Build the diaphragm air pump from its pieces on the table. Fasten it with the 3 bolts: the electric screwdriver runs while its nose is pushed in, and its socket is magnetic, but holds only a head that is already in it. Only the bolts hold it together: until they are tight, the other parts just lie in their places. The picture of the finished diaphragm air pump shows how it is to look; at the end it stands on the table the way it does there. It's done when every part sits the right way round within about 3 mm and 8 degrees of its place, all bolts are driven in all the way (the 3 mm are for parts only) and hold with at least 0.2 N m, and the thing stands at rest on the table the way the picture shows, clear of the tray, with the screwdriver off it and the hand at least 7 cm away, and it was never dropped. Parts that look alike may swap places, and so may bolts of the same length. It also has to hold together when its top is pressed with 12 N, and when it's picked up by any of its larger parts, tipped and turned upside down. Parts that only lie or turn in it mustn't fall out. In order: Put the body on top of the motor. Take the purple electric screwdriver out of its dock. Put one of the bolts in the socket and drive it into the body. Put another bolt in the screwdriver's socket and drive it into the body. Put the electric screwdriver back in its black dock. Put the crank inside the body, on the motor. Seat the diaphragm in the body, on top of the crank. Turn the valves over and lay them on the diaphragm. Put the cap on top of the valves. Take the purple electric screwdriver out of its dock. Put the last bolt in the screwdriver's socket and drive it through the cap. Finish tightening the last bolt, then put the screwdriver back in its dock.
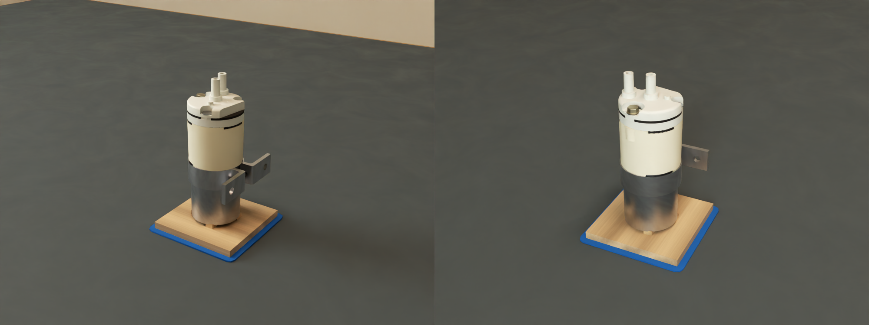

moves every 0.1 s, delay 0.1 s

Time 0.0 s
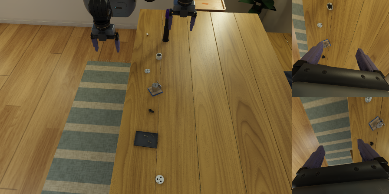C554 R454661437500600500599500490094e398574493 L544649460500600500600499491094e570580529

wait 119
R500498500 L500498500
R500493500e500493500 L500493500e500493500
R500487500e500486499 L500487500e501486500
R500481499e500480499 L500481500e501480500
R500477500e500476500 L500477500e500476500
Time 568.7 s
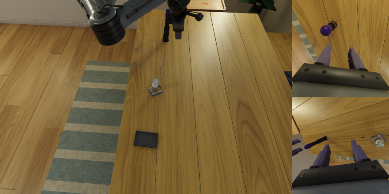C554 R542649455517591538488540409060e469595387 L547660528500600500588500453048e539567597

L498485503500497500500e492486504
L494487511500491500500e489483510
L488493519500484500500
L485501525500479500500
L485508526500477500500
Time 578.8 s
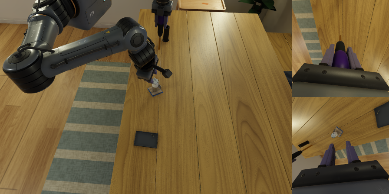C554 R506660384514593534458537417020e425594341 L521657476500600500595500470035e532565546

R500541473500508515500e525495506
R499543473499508515500e530497508
R499541473499508515500
R500541474499508515500
R500543475498508515500
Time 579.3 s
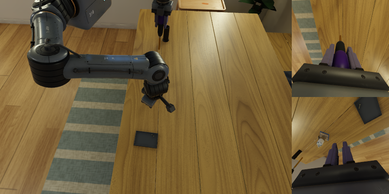C554 R506680370494594534439524425016e438593344 L521656476500600500595500470035e532564545

R500542474497507515500
R499539475497507514500
R500531480497506511500
R500522486498504508500
R501511493499502504500
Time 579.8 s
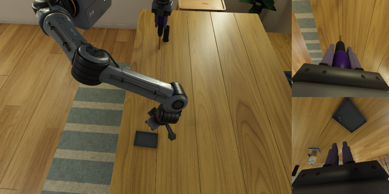C554 R505702356474591533425503433016e460605354 L521657476500600500595500470035e532564545

hold
hold
hold
hold
hold
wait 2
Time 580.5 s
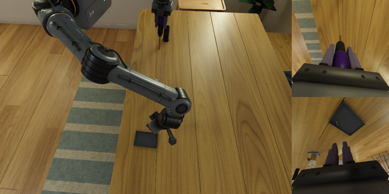C554 R505705355471590533424500435016e464607357 L521657476500600500595500470035e532564545

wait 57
R500502499500500500494
R501514499501499501500
R503527499502499503500e522522521
R504533500503500503504
R504529498503500502500e522529529
R503517498
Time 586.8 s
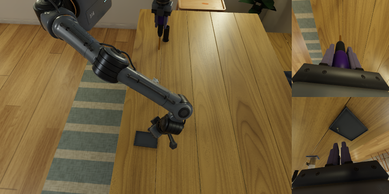C554 R506715354468588536425499434010e472616365 L521657476500600500595500470035e532565546

R502506500500499500500
hold
hold
hold
hold
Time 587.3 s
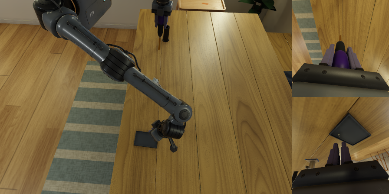C554 R507719354467587537425499434010e475620370 L521657476500600500595500470035e532564546

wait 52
R500502499
R500505499499501499500
R501509500498501498500
R501511499498500498500
R501512500498500498500
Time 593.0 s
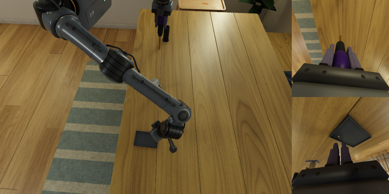C554 R507721353469588535424499434010e474621369 L521657476500600500595500470035e532564546

R501510499498501498500
R501508499498501499500
R500506500
R500504500
R500502499
